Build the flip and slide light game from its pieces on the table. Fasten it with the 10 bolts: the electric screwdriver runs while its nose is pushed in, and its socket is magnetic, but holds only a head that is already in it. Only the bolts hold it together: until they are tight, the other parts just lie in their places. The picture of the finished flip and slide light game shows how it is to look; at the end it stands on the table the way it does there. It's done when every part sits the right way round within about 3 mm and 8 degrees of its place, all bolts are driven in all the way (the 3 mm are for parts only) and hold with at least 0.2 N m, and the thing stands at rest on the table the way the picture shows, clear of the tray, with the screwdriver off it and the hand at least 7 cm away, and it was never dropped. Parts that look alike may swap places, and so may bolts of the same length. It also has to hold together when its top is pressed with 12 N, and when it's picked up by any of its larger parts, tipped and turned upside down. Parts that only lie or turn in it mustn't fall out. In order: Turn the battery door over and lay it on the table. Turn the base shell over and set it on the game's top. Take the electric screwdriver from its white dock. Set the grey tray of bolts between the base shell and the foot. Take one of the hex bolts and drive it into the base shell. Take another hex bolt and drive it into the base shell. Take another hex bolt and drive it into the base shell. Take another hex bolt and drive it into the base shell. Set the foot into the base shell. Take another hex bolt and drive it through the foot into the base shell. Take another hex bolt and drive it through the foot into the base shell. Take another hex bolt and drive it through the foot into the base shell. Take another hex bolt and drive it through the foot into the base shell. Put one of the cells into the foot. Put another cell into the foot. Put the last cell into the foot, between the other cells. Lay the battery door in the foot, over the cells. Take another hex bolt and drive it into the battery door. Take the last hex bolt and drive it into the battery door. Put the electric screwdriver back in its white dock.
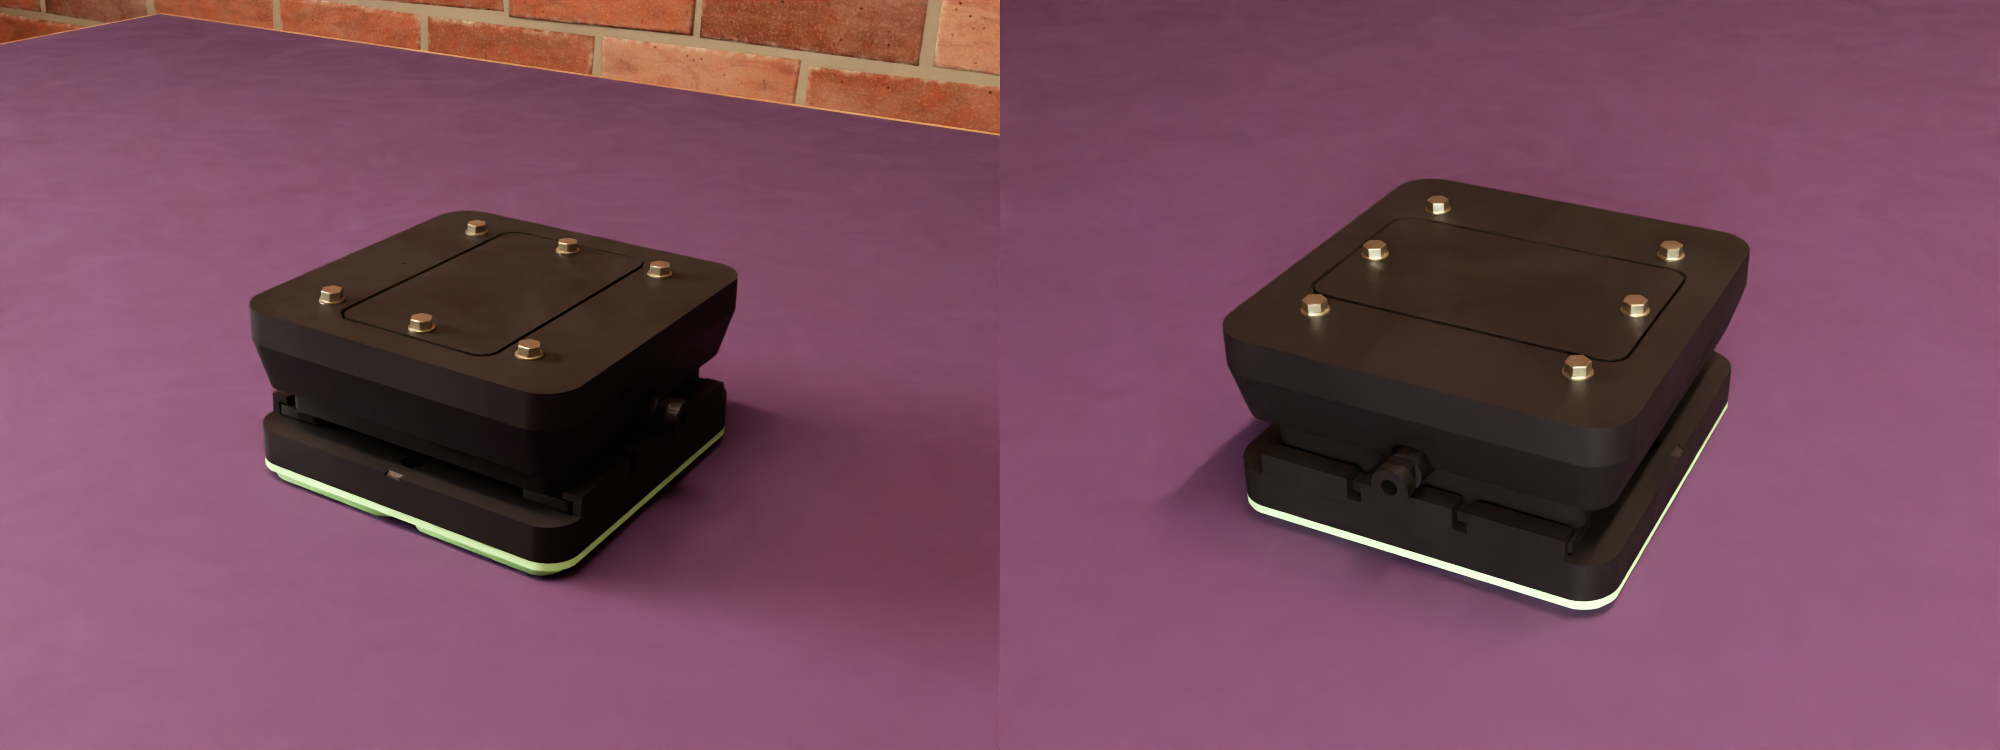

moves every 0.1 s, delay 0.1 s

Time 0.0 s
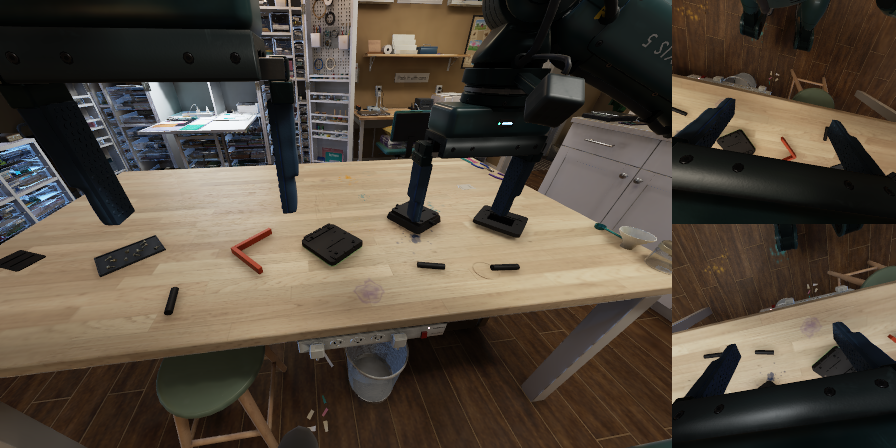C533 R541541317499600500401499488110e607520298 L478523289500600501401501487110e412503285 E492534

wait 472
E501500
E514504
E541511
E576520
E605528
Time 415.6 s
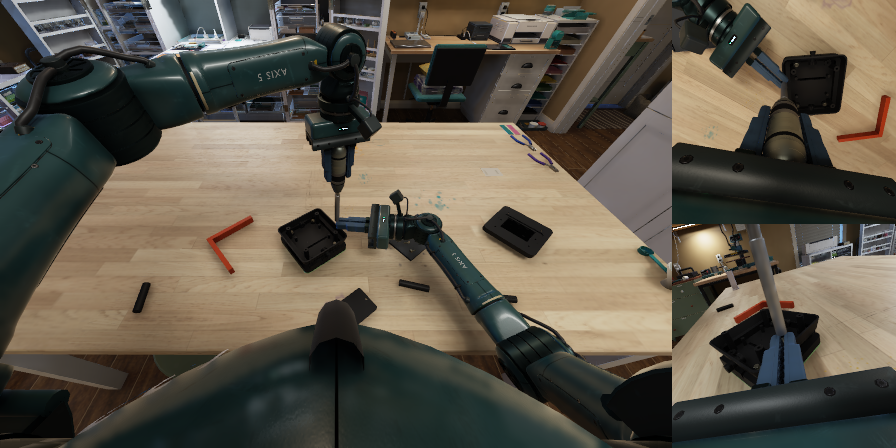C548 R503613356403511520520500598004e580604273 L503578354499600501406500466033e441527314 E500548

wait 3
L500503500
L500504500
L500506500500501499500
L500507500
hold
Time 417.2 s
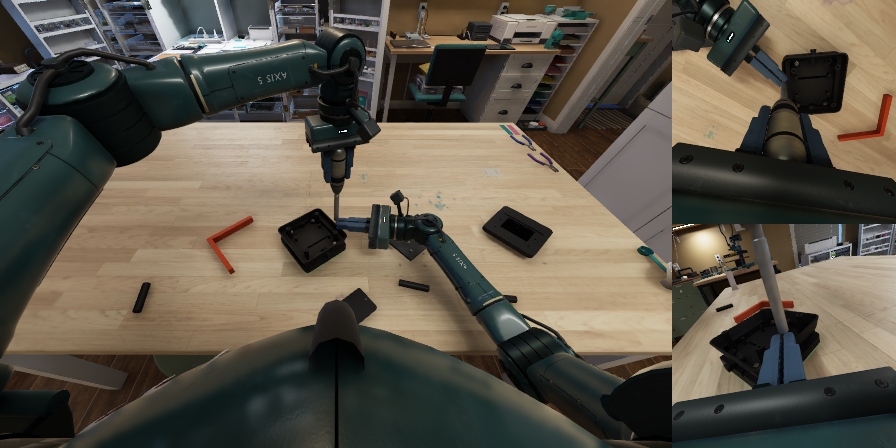C548 R504613356403511520520500598003e580604272 L503578354499600502406499466033e441528314 E500548

hold
hold
L500502499
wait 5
L501503499
L501504498499500499500
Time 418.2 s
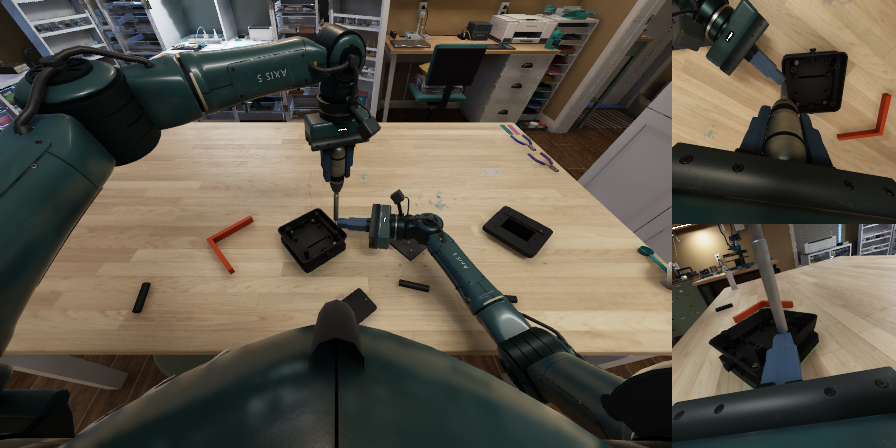C548 R504613356403511520520500598000e580604272 L503578354498600502406499466033e441527314 E500548

L501505498498500498500
L501506498
L502506498
L502505498499501499500
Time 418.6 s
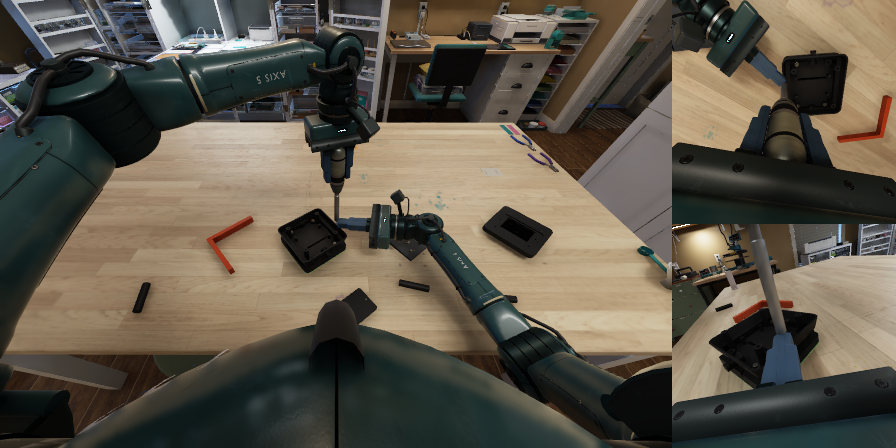C548 R504613356403511520520500598000e580604272 L503579354500600501406500466033e441528314 E500548

hold
L501505499
hold
hold
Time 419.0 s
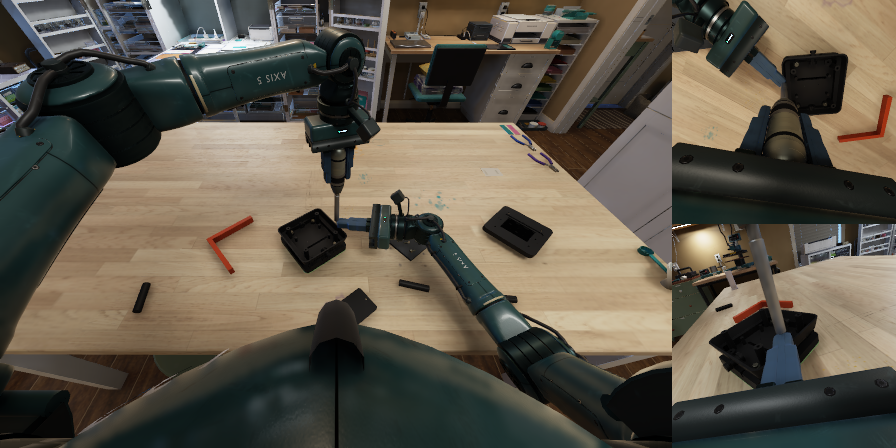C548 R504613356403511520520500598000e580604272 L503579354499600501406500466033e441528314 E500548

hold
hold
hold
hold
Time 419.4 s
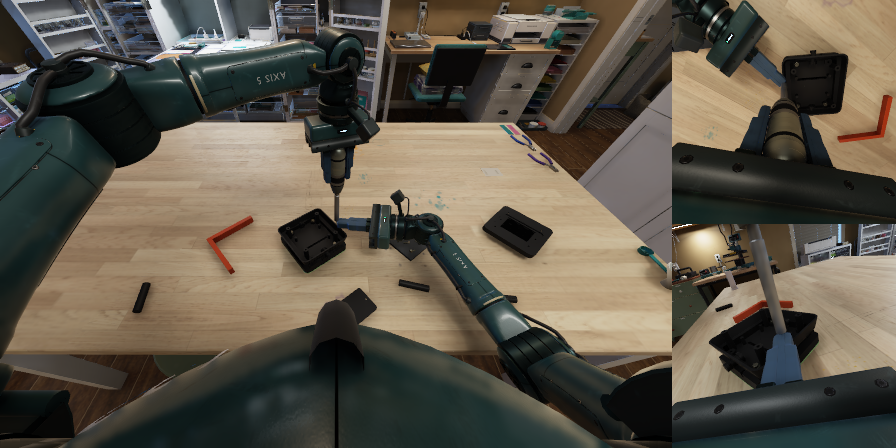C548 R504613356403511520520500598000e580604272 L503579354499600501406500467033e440528314 E500548

hold
hold
hold
hold
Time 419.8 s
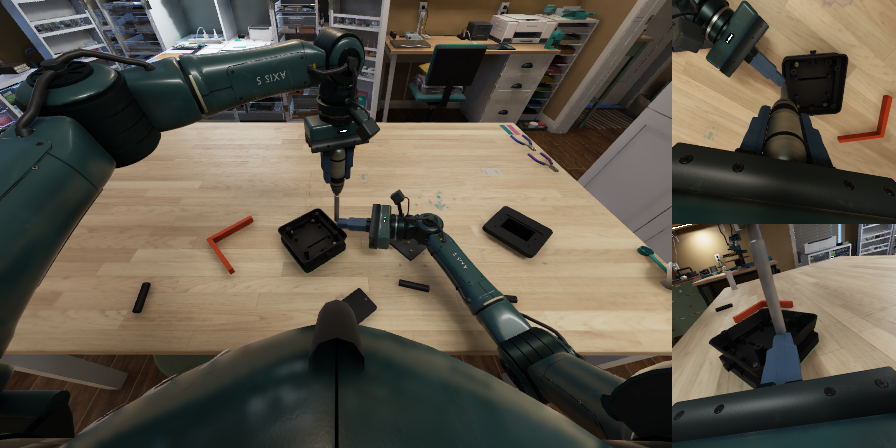C548 R504613356403511520520500598000e580604272 L503579354500600501406500466033e440528314 E500548

hold
hold
hold
hold
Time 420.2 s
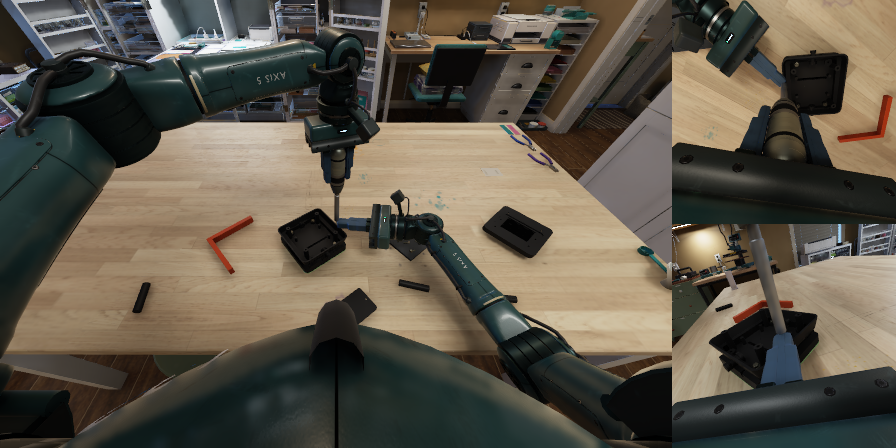C548 R504613356403511520520500598000e580604272 L503579354499600501406500466033e440528314 E500548

hold
hold
hold
hold
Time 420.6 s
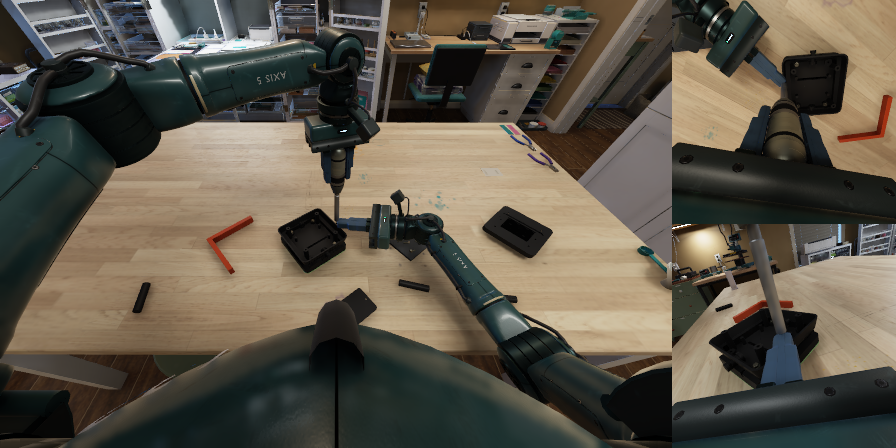C548 R504613356403511520520500598000e580604272 L503579354499600501406500466033e440528314 E500548

hold
hold
hold
hold
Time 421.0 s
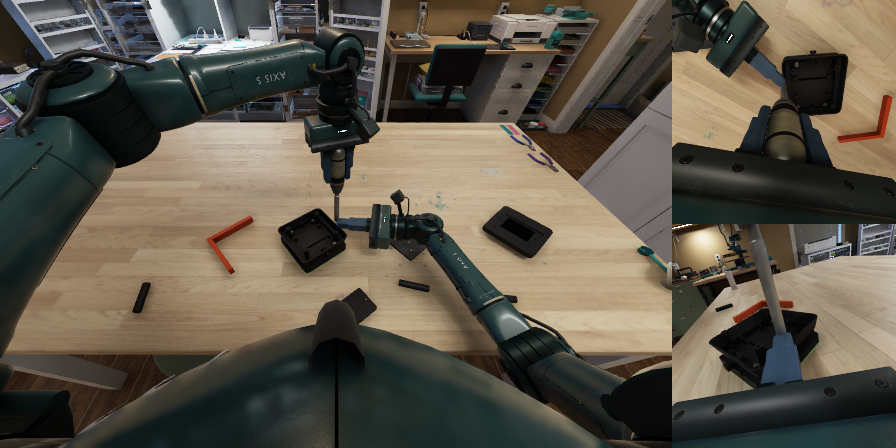C548 R504613356403511520520500598000e580604272 L503579354499600501406500466033e440528314 E500548

hold
hold
hold
hold
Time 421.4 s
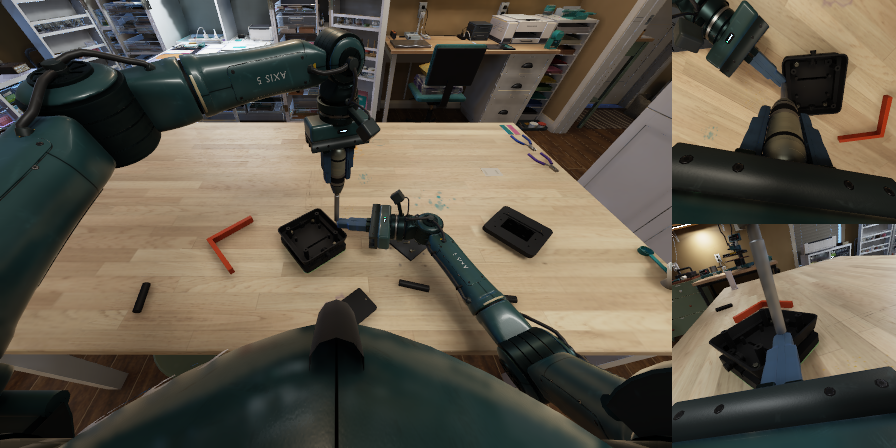C548 R504613356403511520520500598000e580604272 L503579354499600501406500467033e440528314 E500548

hold
hold
L501503499
L501501499
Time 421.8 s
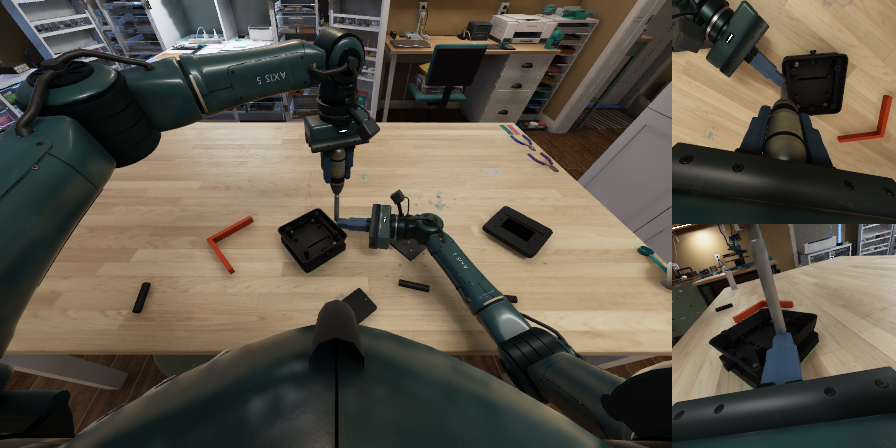C548 R504613356403511520520500598000e580604272 L503579354499600501406500467033e440528314 E500548

L501498499
L501495499
L501491499
L501488499
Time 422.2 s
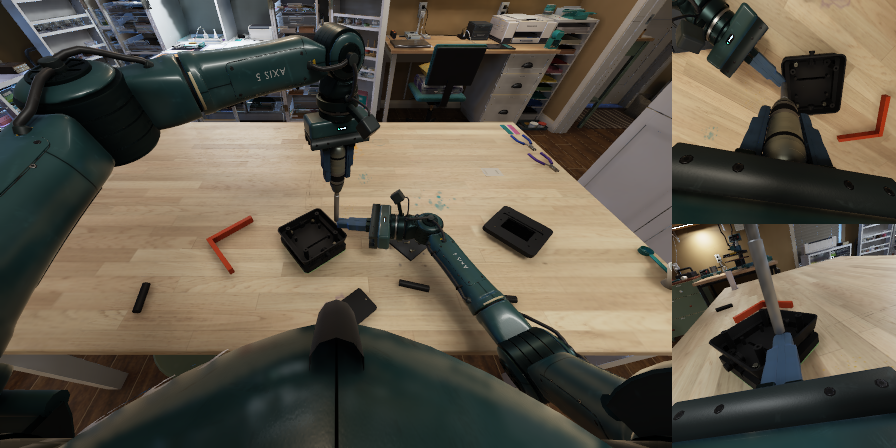C548 R504613356403511520520500598000e580604272 L503577354499600500406499467033e441527314 E500548

L502490499
R500501500 L501494499
hold
hold
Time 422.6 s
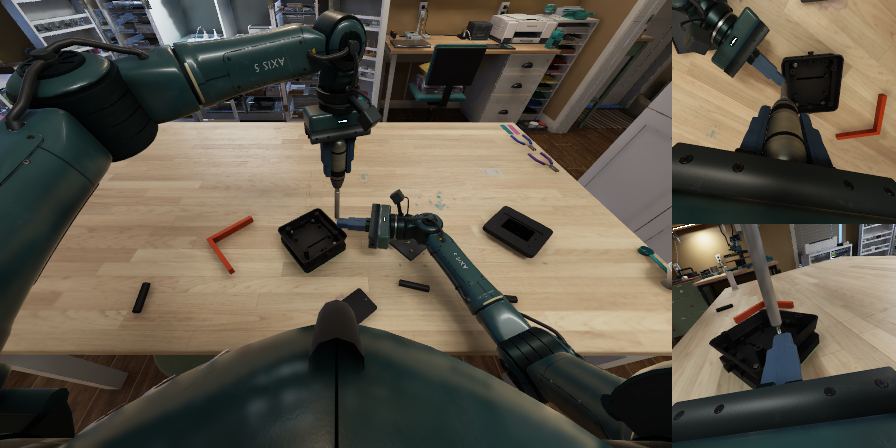C548 R504613356403511520520500598000e580604272 L503574353500600500406500467033e441526314 E500548

hold
L500499500
hold
hold
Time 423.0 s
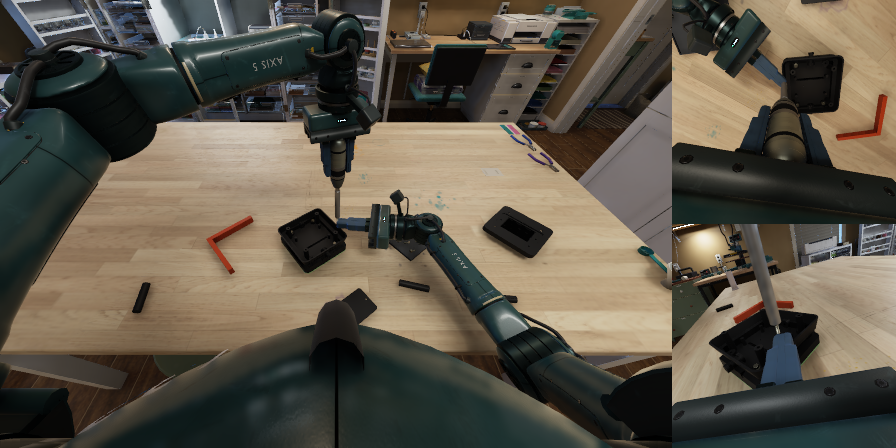C548 R504613356403511520520500598000e580604272 L503574353500600500406501467033e440526314 E500548

hold
hold
hold
hold
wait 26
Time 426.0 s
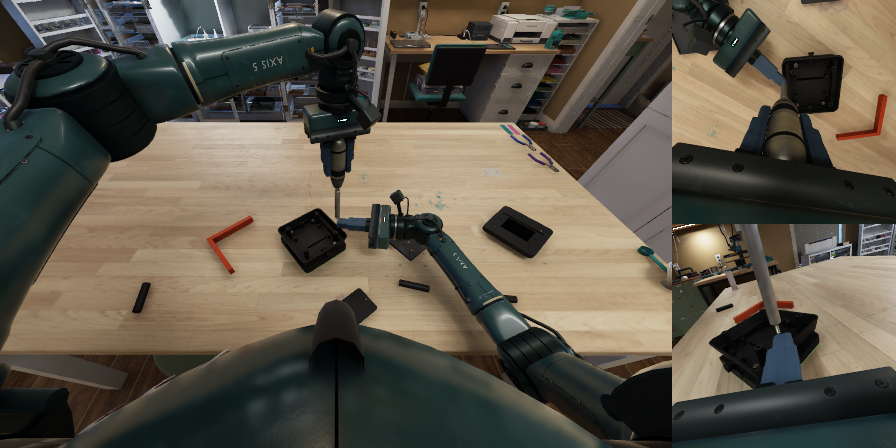C548 R504613356403511520520500598000e580604272 L503574353500600500406500467033e440526314 E500548

hold
hold
hold
hold
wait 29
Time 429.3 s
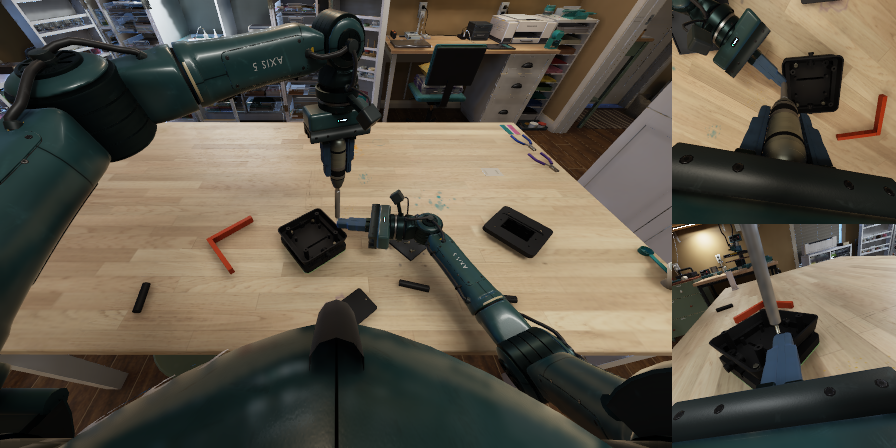C548 R504613356403511520520500598000e580604272 L503574353500600500406500467033e440526314 E500548

hold
hold
hold
hold
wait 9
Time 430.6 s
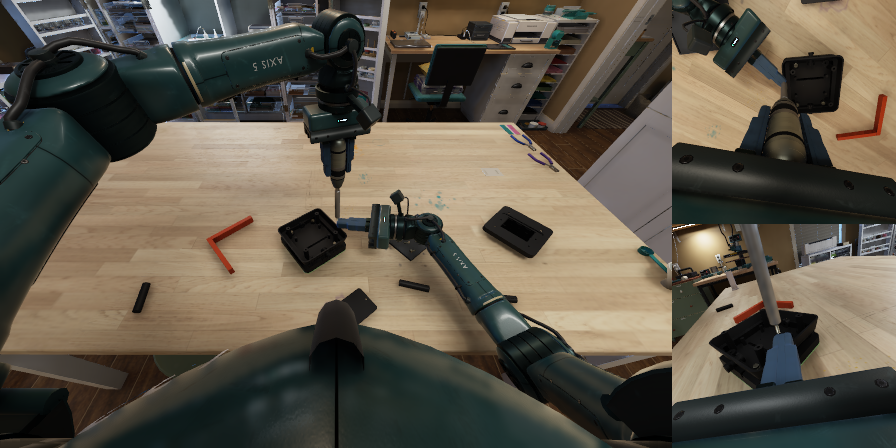C548 R504613356403511520520500598000e580604272 L503574353500600500406500467033e440526314 E500548

hold
hold
hold
hold
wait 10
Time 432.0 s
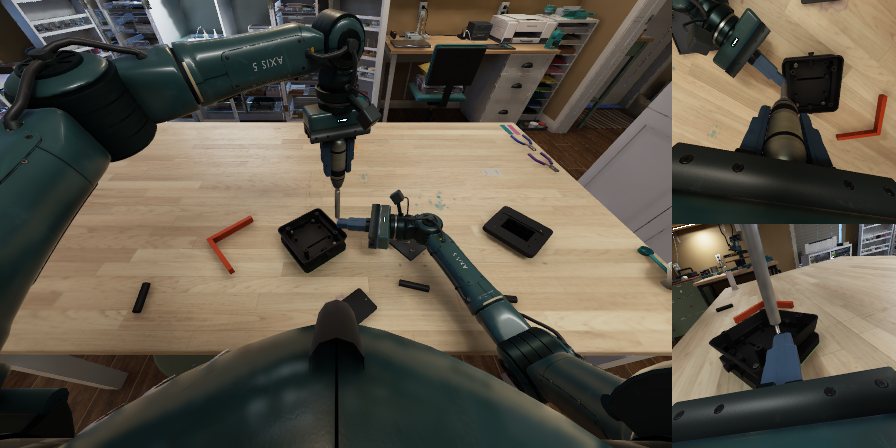C548 R504613356403511520520500598000e580604272 L503574353500600500406500467033e440526314 E500548

hold
hold
hold
hold
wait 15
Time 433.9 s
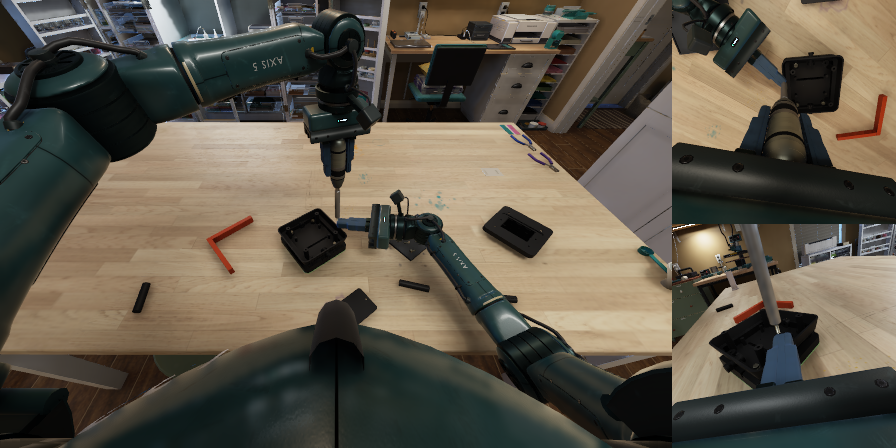C548 R504613356403511520520500598000e580604272 L503574353500600500406500467033e440526314 E500548

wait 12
L500498499
L499495499
L496492495
L491491490
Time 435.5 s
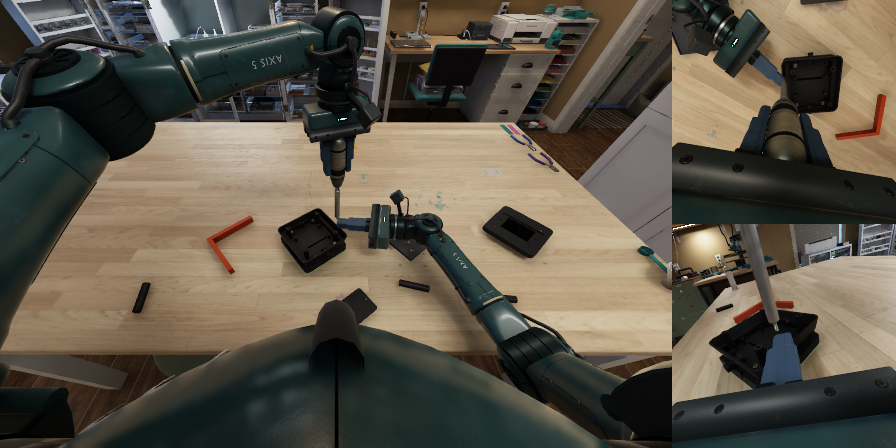C548 R504613356403511520520500598000e580604272 L503573353500600500406500467033e440526314 E500548

R500499500 L485493482
R499498499500500500514 L480497476
R502495499500500500507 L477500471
R506491498 L476502468
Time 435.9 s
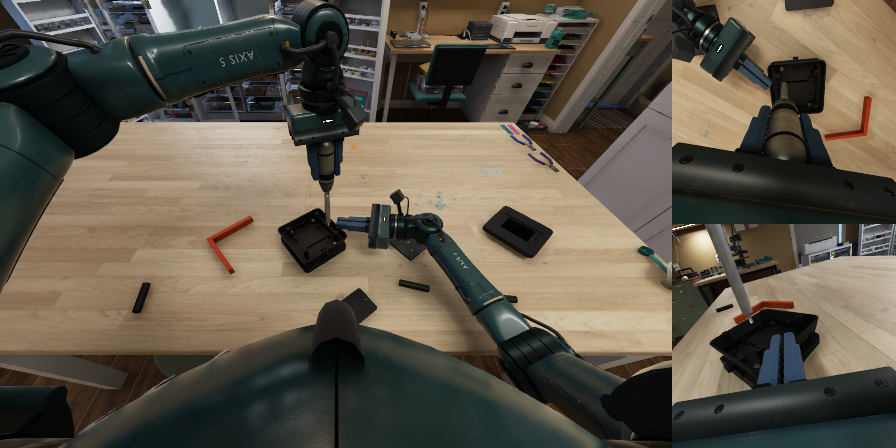C548 R503613355403511520520500598008e580604272 L496571345501600501406501467033e432524312 E500548

R513487496 L478505471
R518485493 L482508476
R519484485 L489508484
R515484476 L495507492
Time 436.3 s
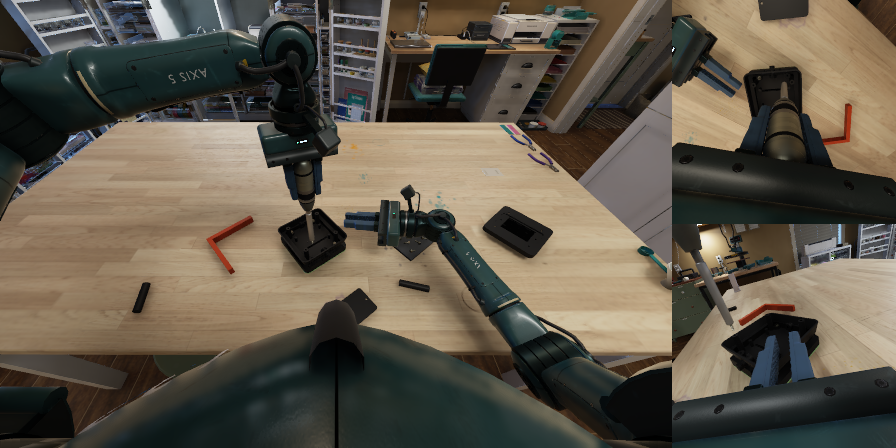C548 R509607353403511520520500598014e585603270 L488574334501600501406501467033e419526309 E500548

R508486468499499499500 L499505497
R502489465
R498493469
R497495478
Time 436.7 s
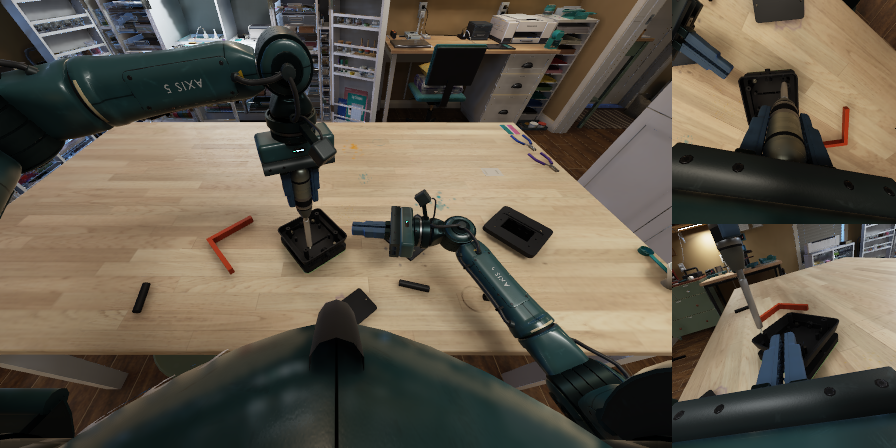C548 R512602340403512519520501598004e594603261 L487576333500600500406500467033e417527309 E500548

R498497488
R499499495
hold
hold
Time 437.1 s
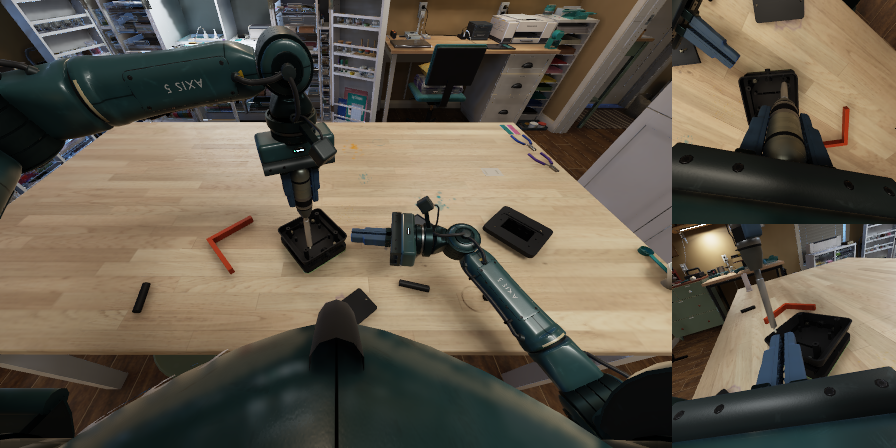C548 R511601336403512519519501598004e596604256 L487576333500600500406500467033e417527309 E500548

hold
hold
hold
hold
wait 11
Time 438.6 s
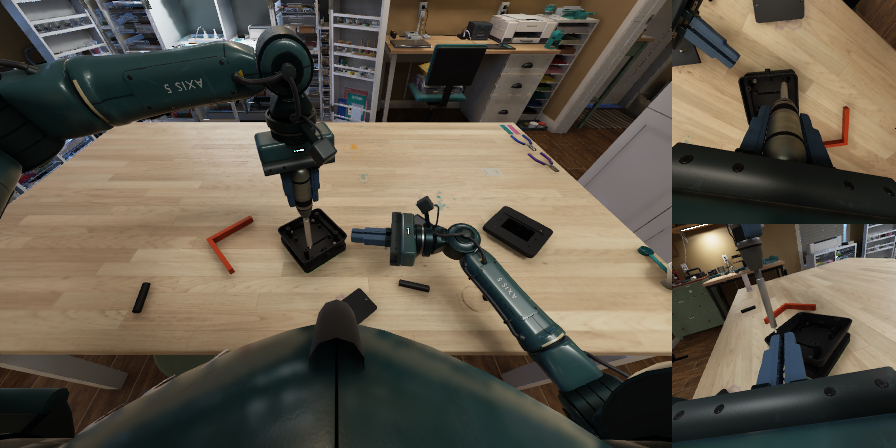C548 R511601336403512519519501598004e596604256 L487576333500600500406500467033e417527309 E500548

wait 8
R498501500 L501500500
R494503502 L501502500
R488506503 L501506500
R483510504 L501510500
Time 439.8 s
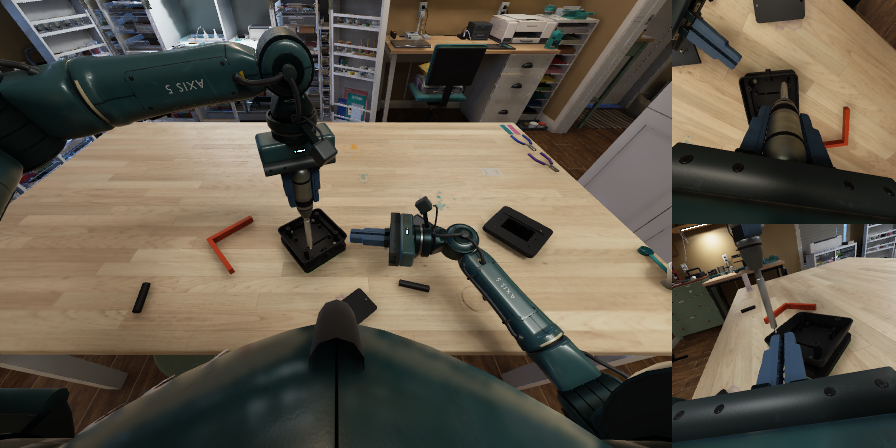C548 R510602336403512519519501598004e595604257 L487576333500600500406500467033e417527309 E500548

R480515505 L501512500
R479520505 L500513501
R482520504499500499500 L500512501
R488518502 L500510501
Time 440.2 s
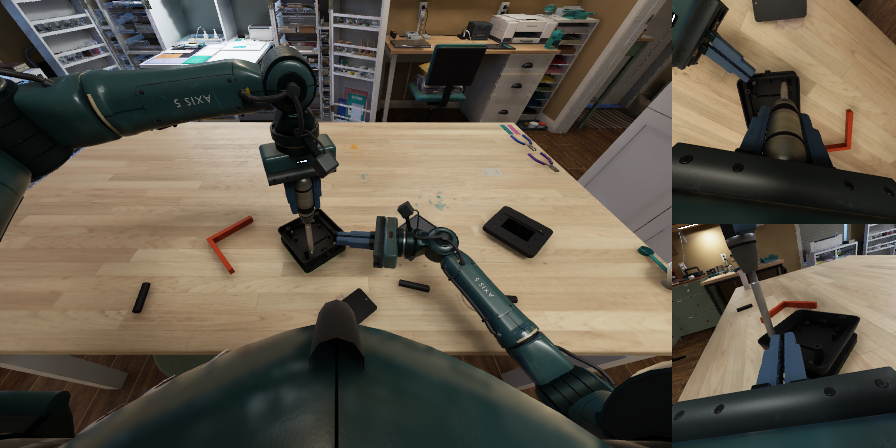C548 R502607338403512519519501598004e589606259 L488581333500600500406500467033e417529309 E500548

R494514501500500500500 L500508500
R498512500 L500507500
R499508500 L500505499
R500508500 L501503500
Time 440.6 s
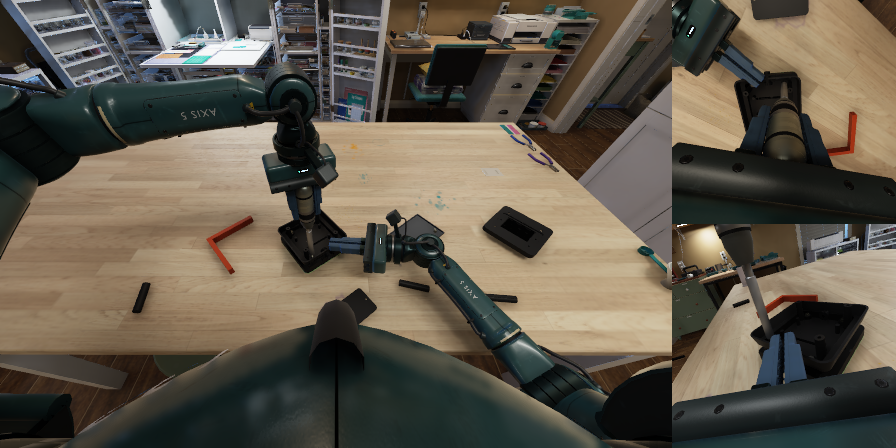C548 R499613339402511519519501598004e585608260 L488585333500600500406500467033e417532309 E500548

L501502500
hold
hold
R501508499 L500499500500500499500
hold
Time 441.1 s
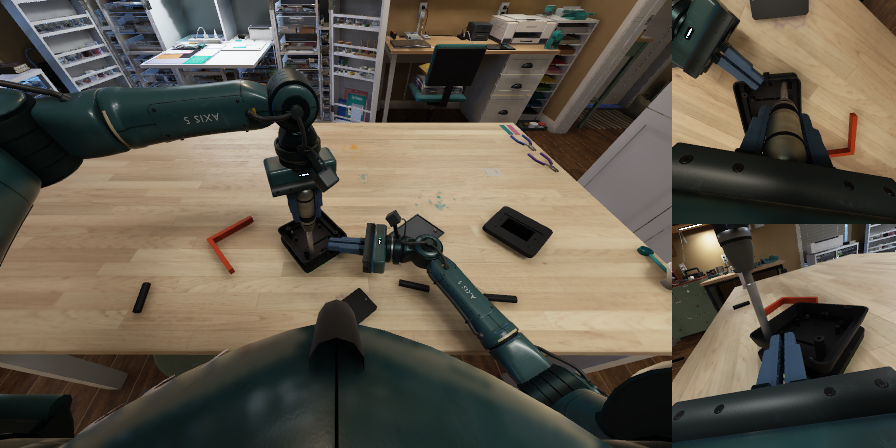C548 R499613339402510519519501598004e585608260 L488586333500600500406500467033e417532310 E500548

hold
L501499501
hold
hold
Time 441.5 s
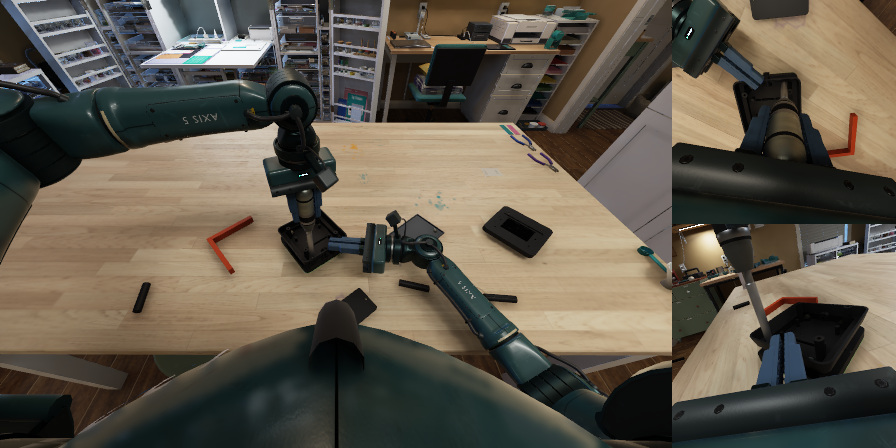C548 R499613339402510519519501598004e585608260 L488586333500600500406500467033e417532310 E500548

L500502500
L500505500
L500507501
L501507501
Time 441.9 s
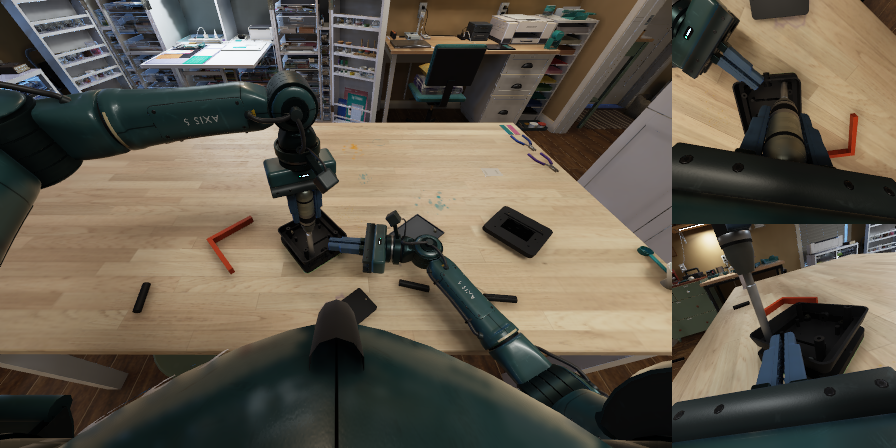C548 R499613339402510519519501598004e585608260 L488587333500600500406500467033e417533310 E500548

L501508500
L501507500
hold
L501506501
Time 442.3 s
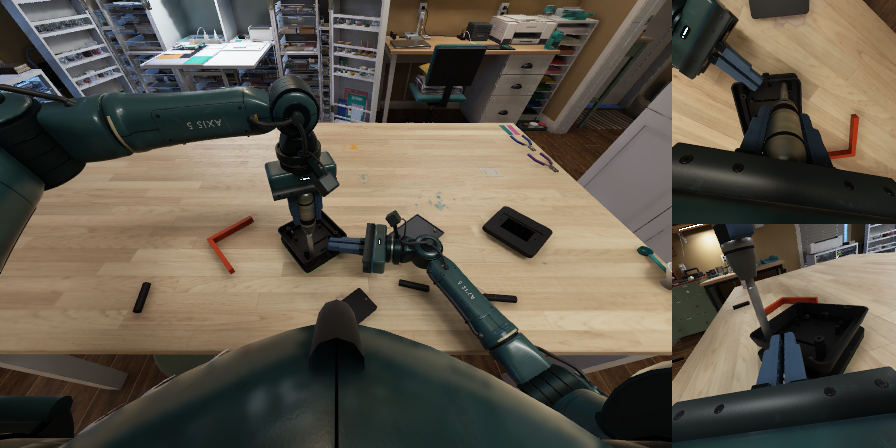C548 R499613339402510519519501598004e585608260 L488588333500600500406500467033e418533310 E500548

L501507501
hold
L500507500
hold
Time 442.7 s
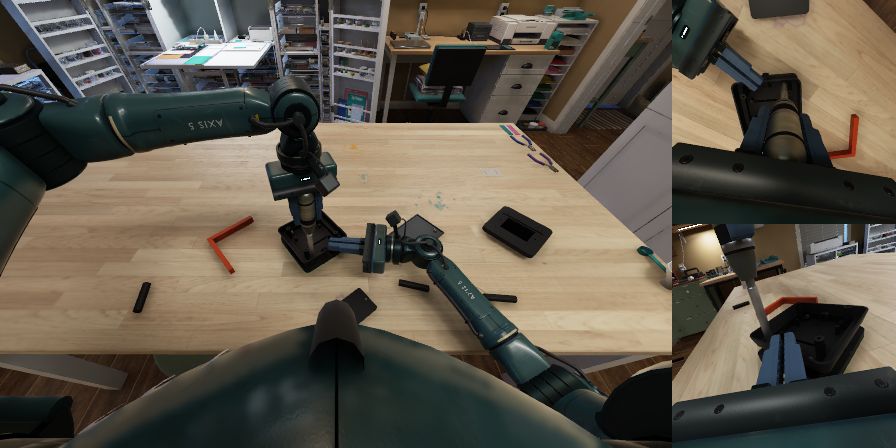C548 R499613339402510519519501598004e585608260 L488588333499600500406500467033e418533310 E500548

hold
hold
Le499512500
Re500500499
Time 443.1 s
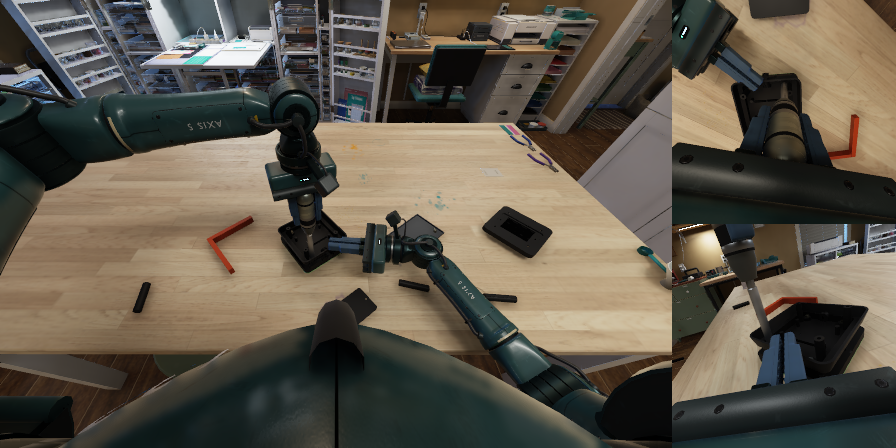C548 R499613339402510519519501598004e585608260 L488589333500600500406500467033e417533310 E500548

L501507501
hold
hold
L500507500
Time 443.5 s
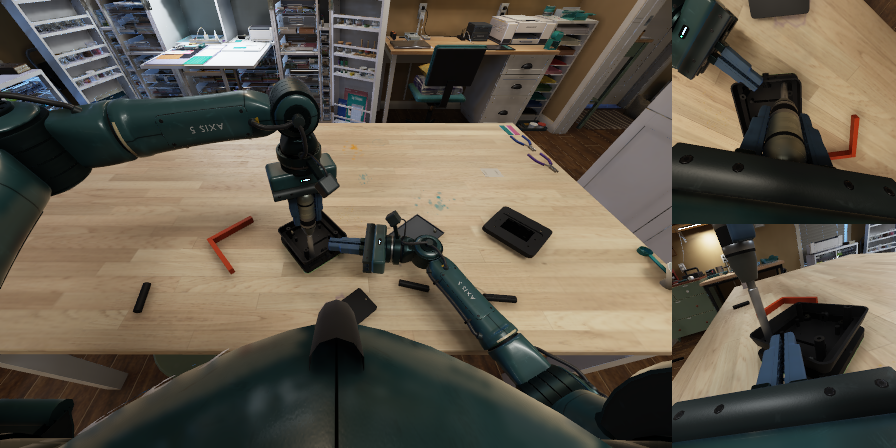C548 R499613339402510519519501598004e584608260 L488589333500600500406500467033e418535310 E500548

L500507500
hold
L501508501
hold
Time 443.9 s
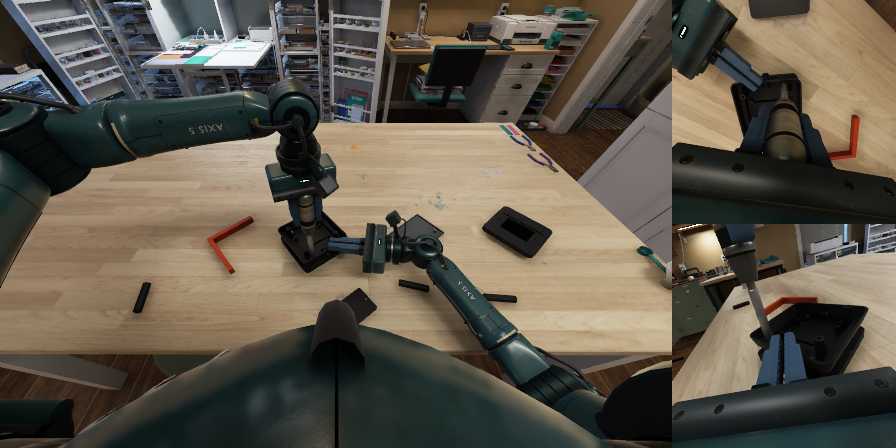C548 R499613339402510519519501598004e584608260 L488589333500600500406500467033e417535310 E500548

hold
hold
hold
hold
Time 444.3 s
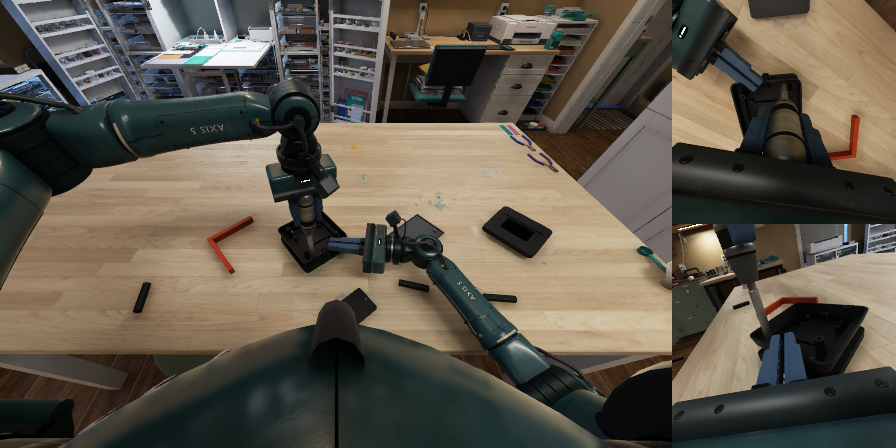C548 R499613339402510519519501598004e584608260 L488589333500600500406500467033e418536310 E500548

hold
L500507500
hold
L501508501
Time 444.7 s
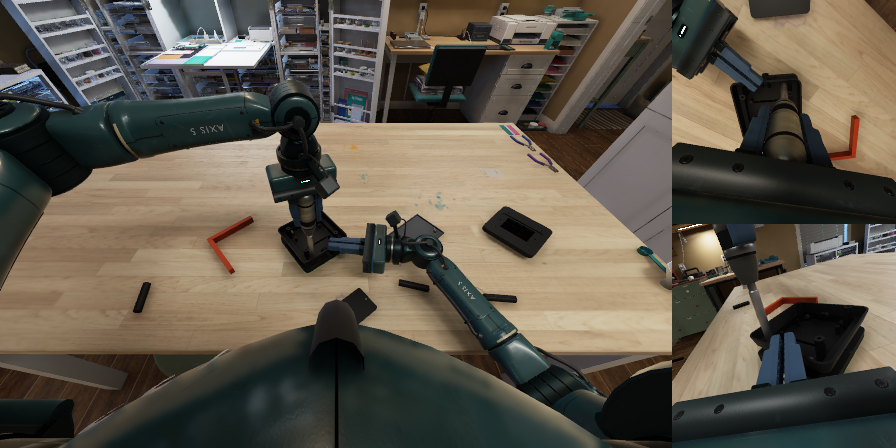C548 R499613339402510519519501598004e584608260 L488590333500600500406500466033e417536310 E500548

L501508501
hold
hold
hold
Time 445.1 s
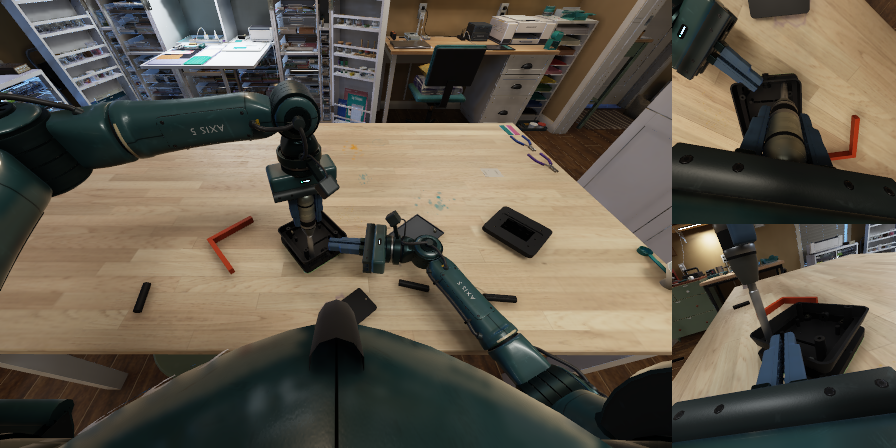C548 R499613339402510519519501598004e584608260 L488590333500600500406500467033e418536310 E500548

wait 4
L501506501
L501504501
L501499501
L501494501
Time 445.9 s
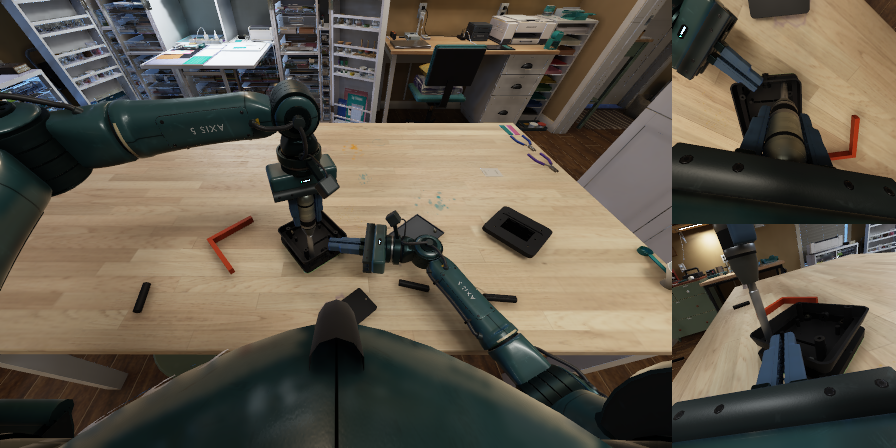C548 R499613339402510519519501598004e584608260 L488589333500600500406500467033e418535310 E500548

L501485501
L501473501
L501465501
L501464501
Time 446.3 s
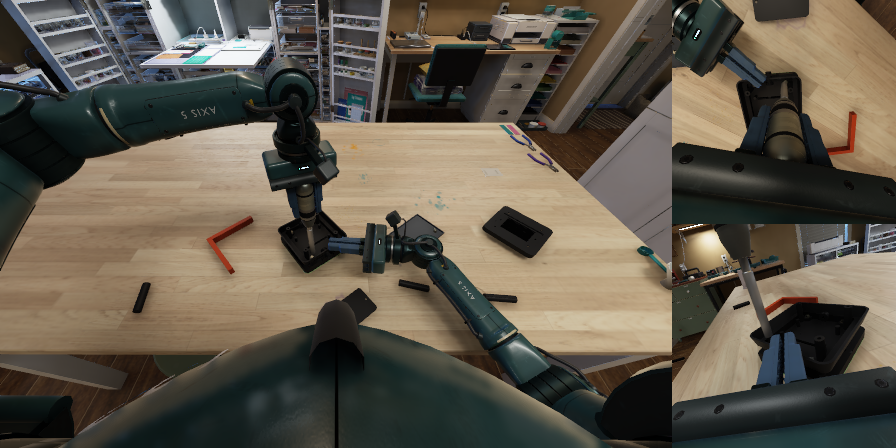C548 R499613339402510519519501598004e584608260 L488581333501600500406501467033e417533310 E500548

L499463500
L495464498
L487470497
L479478497
